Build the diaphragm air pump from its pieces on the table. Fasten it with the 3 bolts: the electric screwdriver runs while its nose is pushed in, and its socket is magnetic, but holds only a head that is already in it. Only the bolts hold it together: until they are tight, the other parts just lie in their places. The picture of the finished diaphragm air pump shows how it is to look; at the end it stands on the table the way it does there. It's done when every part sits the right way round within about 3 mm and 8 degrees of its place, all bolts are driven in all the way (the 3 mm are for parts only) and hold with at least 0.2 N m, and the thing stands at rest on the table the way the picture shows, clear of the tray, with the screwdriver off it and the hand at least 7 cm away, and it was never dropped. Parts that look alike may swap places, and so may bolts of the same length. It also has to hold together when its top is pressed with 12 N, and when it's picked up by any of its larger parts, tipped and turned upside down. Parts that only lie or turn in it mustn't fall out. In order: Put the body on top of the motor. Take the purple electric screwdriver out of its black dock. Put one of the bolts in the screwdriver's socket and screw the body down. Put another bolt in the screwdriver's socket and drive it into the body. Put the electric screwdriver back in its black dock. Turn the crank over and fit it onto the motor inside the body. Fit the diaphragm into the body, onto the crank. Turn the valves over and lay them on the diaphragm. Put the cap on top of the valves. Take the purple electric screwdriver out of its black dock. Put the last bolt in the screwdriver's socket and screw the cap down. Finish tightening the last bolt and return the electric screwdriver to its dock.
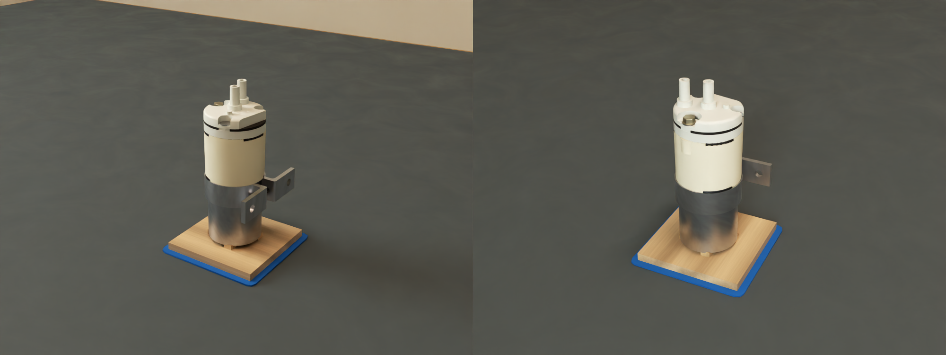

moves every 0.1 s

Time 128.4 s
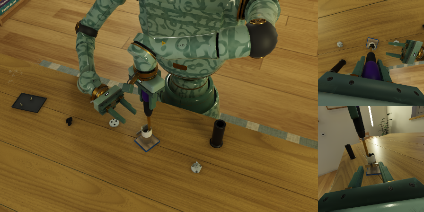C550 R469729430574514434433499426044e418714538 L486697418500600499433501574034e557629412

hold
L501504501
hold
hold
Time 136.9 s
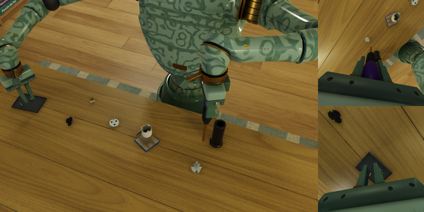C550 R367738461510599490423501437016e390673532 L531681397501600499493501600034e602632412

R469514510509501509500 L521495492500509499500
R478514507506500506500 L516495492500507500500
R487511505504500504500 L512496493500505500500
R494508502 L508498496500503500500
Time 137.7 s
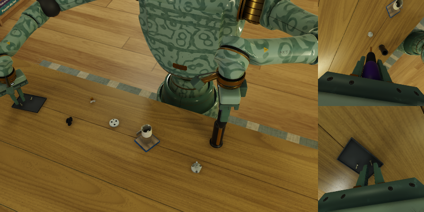C550 R356744464500600500422500438016e391675526 L540679393502600500506500600034e608634413

hold
hold
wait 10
R500499501500500500497
R500500500500499500507
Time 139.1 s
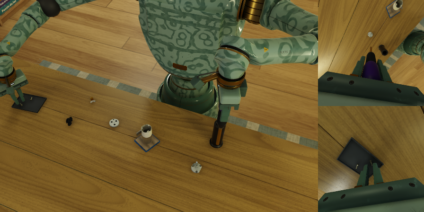C550 R356744464500600500422500438013e391675526 L540679393502600500505500600034e608634413

hold
R500502500500498501500
R500503500500497501500
R500503500500497500500
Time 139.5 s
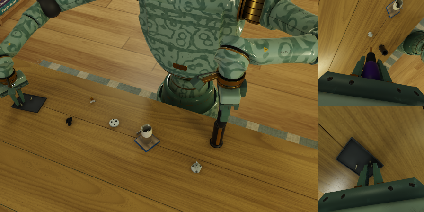C550 R356746464499600500424500435013e391676526 L540679393502600500505500600034e608634413

R500503500500497500500
R499504499500497500500
R499504499500498500500
R500503500500499500500
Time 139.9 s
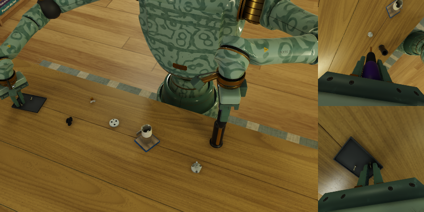C550 R356747463500600501426500432013e391677525 L540679393502600500505500600034e608634413

R500499501500500500500
hold
R500500500
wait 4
R501499500500500500496
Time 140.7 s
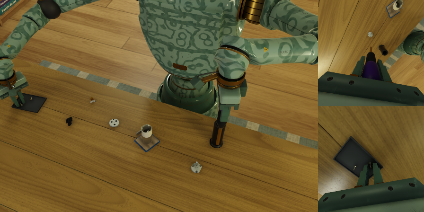C550 R356747464500600501426500433013e391677525 L540679393502600500505500600034e608634413

hold
hold
R500500501499500500497
hold
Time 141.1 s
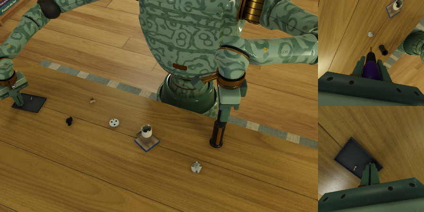C550 R356747463500600500426500433002e391676525 L540679393502600500505500600034e608634413

R500500501500500500497
hold
hold
R500499500500499500505
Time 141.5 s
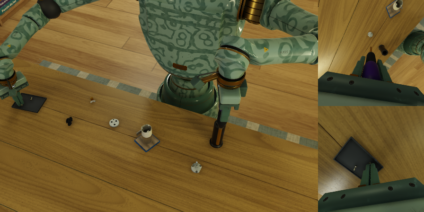C550 R356747463500600500426500433002e391676525 L540679393502600500505500600034e608634413

hold
R500500500500500500500
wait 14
R500499501
R501497501 L498498501
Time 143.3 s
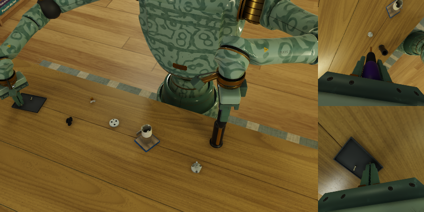C550 R356747463500600500427500432002e391676525 L540679393502600500505500600034e608634413

R502494501 L496498502500499500500
R505491499499500499500 L494499504500498500500
R510488498497500497500 L492499506500497500500
R519485494495500495500 L488499507500496500500
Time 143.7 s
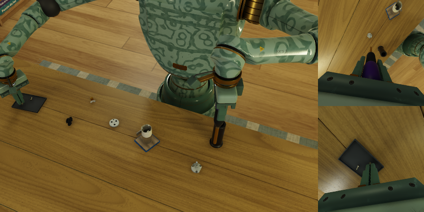C550 R358744463501600498427500432002e391675527 L537679394502600500503500600034e606633413

R528484491492499492500 L483499509500495500500
R538486488490499489500 L478499511500494500500
R545488486488499487500 L474498513499493501500
R548490485488499487500 L471497515499493501500
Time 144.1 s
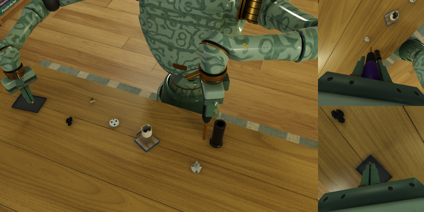C550 R373738458515598485427500431002e390673533 L528680399502600500494500600034e598630411

R548491485487499487500 L471498515500493500500
R550492486487499486500 L471499515500492500500
R552491486487499486500 L472499514500492501500
R553490485486499486500 L470498514500492501500
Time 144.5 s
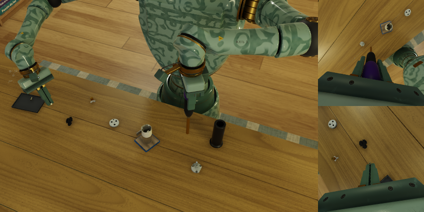C550 R394734451533589468429501430002e391673539 L515680405502600500482501598034e587627410

R553490483486499485500 L469499515500492501500
R551492483486499486500 L470501516500492500500
R550494483486499487500 L472502515500492500500
R551494484486499486500 L471501515500492501500
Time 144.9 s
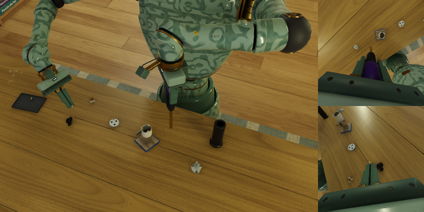C550 R416731444549573453430501428002e393677541 L502680411502600500470500595034e574624411

R552494485487499486500 L470500516499492501500
R550493486487499486500 L471499516499492500500
R548493486487499487500 L472498514500492500500
R549495486486499487500 L471498514500492501500
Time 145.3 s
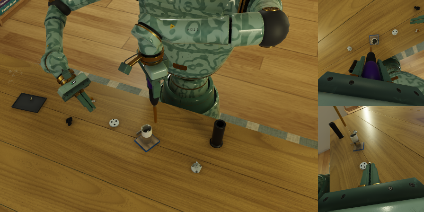C550 R437729438563552442432501427002e397688541 L489681417502600500459501591034e561622414

R551498486486499486500e525542497 L470498515500492501500
R551499487487500486500 L471498515500492501500
R548499488488500488500 L474498514500492501500
R540499491490499490500 L478500513500493501500
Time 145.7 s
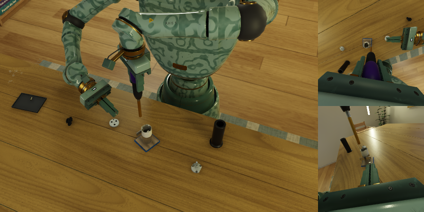C550 R459728432571527435433500426002e408705539 L477680423501600500448501586034e549620418

R529500494492499492500 L479502512500494500500
R519501496494500495500 L481503510500495500500
R512501498496500497500 L483503509499496501500
L488502506499497501500
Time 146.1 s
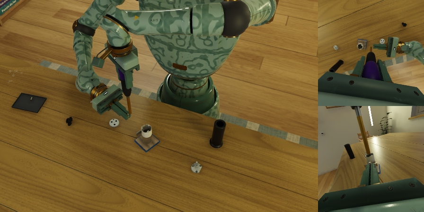C550 R468729430574514434433499426002e416713537 L468682427501600500442501581034e540621423

R502499500 L492502504500498500500
L496503503
L499503501
L500501500
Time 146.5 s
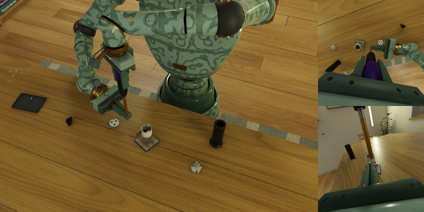C550 R468729430574514434433499425002e416713537 L466684428501600500440501580034e538622424

L501500500
hold
hold
L500498501
hold
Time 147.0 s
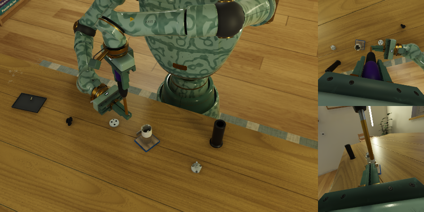C550 R468729430574514434433499425002e416713537 L466684428501600500440501580034e538623423

hold
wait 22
L502500502
L503501503
L504503503
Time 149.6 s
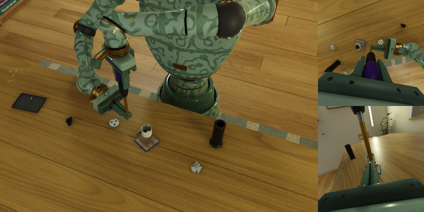C550 R468729430574514434433499425002e416713537 L467685429501600500440501580034e538622423

L504503504
L503503504
hold
L501500501
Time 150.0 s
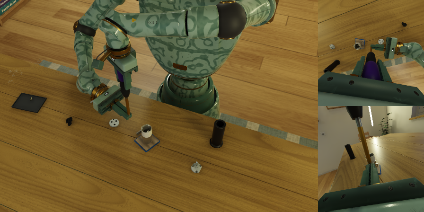C550 R468729430574514434433499425002e416713537 L468686430501600500440501580034e539623423

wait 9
L501499500
hold
L502500500
L502500502
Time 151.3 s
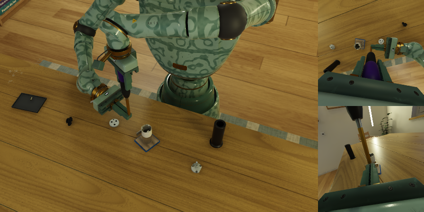C550 R468729430574514434433499425002e416713537 L468687430501600500440501580034e539623422

L501499503500499500500
L499499503
L498500501
L498499500
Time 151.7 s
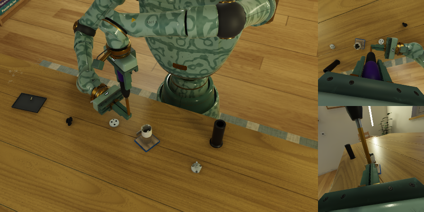C550 R468729430574514434433499425002e416713537 L468687430501600499440502580034e539623423

L499499499
L501499499
hold
L502499500
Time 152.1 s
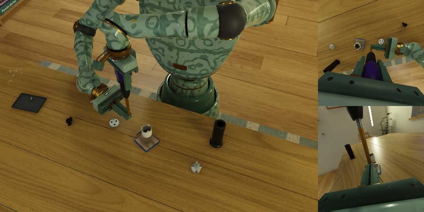C550 R468729430574514434433499425002e416713537 L468687430501600500439501580034e539623423

L502500501
L501499502
hold
L499499502
